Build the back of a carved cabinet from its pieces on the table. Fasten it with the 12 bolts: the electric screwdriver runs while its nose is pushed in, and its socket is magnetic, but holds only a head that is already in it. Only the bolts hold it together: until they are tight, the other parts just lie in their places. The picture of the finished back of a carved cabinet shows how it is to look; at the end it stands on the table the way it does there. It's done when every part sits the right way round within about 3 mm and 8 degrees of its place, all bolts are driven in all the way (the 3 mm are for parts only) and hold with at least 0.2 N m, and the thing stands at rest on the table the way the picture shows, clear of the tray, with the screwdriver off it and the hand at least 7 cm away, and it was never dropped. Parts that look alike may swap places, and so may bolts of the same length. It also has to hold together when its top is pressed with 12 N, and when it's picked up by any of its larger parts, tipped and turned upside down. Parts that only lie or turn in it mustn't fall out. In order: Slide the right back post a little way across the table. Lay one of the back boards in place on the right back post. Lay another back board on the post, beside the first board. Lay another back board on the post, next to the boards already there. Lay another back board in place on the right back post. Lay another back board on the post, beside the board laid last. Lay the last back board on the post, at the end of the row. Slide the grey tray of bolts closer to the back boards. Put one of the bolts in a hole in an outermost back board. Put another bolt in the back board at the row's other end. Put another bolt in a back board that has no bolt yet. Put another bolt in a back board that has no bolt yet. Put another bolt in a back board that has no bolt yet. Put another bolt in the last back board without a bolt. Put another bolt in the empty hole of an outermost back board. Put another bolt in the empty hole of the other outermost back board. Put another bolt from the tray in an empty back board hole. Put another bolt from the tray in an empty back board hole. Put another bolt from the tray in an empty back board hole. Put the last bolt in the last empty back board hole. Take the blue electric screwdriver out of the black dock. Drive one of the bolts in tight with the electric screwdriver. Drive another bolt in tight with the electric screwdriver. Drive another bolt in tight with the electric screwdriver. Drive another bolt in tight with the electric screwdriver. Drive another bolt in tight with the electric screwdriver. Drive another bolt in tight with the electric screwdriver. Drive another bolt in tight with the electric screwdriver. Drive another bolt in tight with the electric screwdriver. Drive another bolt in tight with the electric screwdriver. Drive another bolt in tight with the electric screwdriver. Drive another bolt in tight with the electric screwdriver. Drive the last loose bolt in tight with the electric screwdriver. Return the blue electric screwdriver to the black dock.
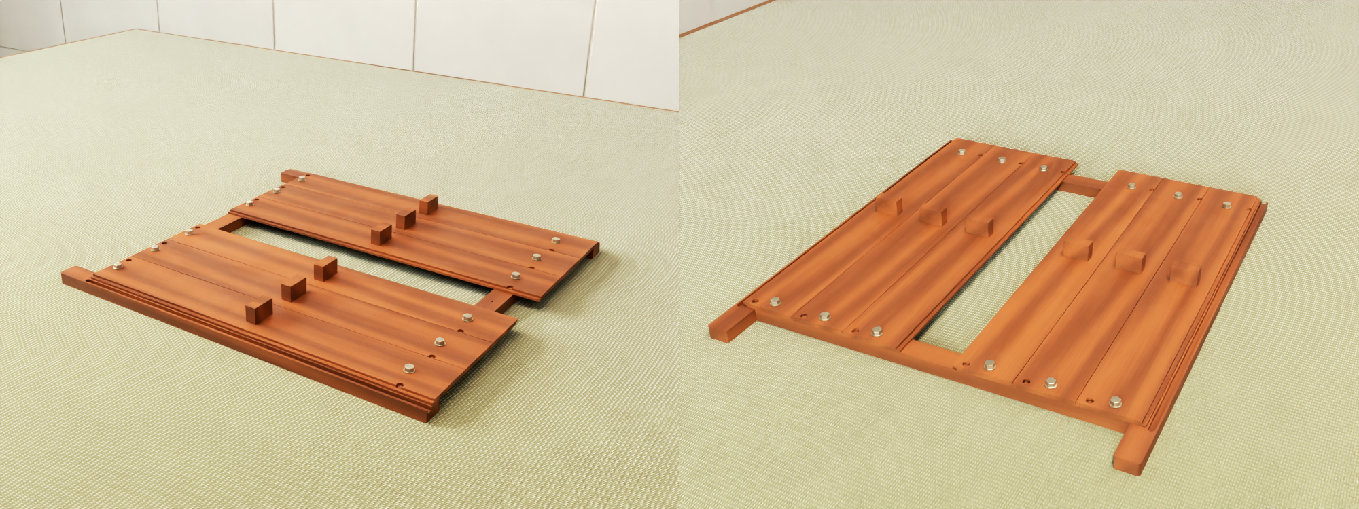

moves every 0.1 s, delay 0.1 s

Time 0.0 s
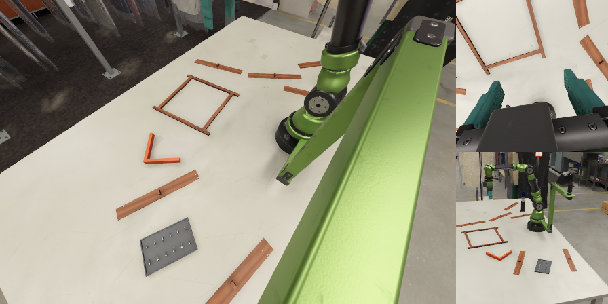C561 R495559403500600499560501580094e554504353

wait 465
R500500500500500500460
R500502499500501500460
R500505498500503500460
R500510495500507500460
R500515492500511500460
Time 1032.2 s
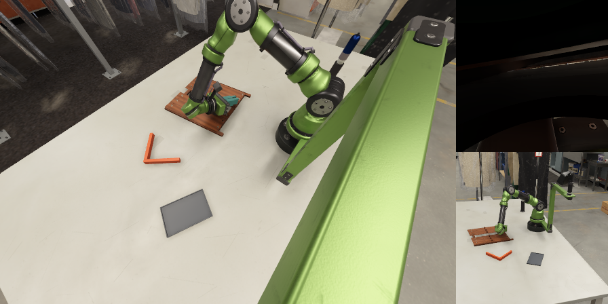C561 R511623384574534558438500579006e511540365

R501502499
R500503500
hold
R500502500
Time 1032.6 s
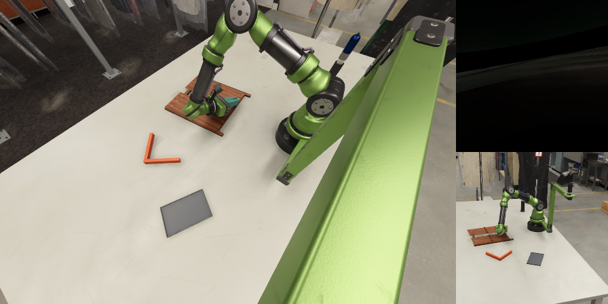C561 R512624383574534558438500579006e510541366

R500503500
R500503500
hold
R500501500
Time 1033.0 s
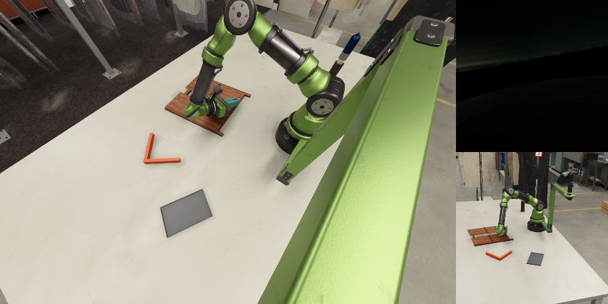C561 R512625383574534558438500579006e510542366

hold
hold
hold
hold
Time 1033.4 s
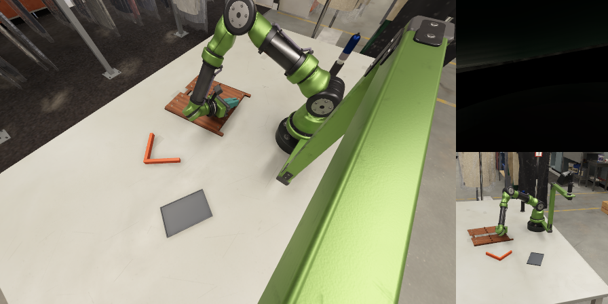C561 R512626383574534558438500579006e510542366

hold
hold
hold
hold
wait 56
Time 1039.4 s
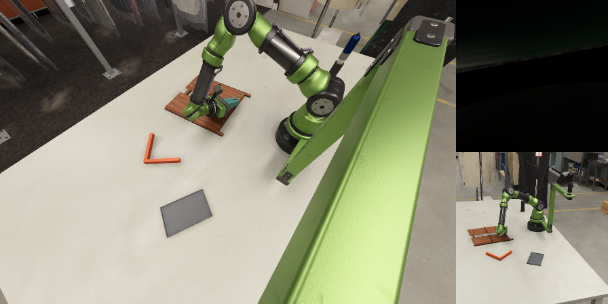C561 R512625383574534558438500579006e510542366

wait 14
R500500500500500500514
R500500500500500500504
R500499500
R501496500
R502491501500501501500
R506485504499502502500e513486507
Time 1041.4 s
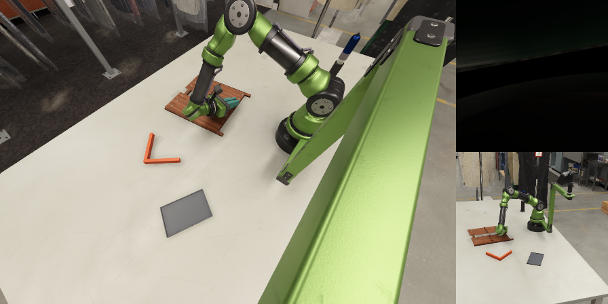C561 R512625383574534558438500579010e510541366

R511481508497504504500
R519479514495507506500
R525479518494510509540
R531480521494511511540
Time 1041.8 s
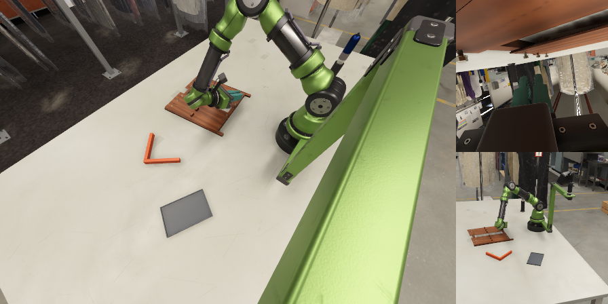C561 R517617387575541552443500582010e519532370

R536481522494512511540
R539482522494512511540
R540482521494512512540e554471498
R541482520495512512531
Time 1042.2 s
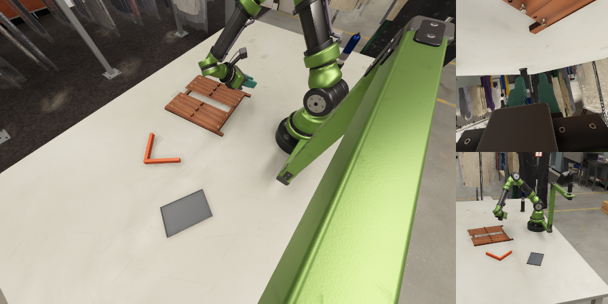C561 R531609396574557535458500591029e540518374

R542483519496511512500
R542483517496511511500
R543483516497511511500
R544483514498511511500
